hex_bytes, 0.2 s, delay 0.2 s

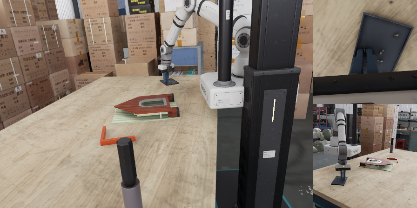R 35 411 1582, -8 99 11, 80 0 60, 6. Base. Camera 427, -3 34 94, 100 8 0

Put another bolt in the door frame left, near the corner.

8087FA7B3800800800F41800800800
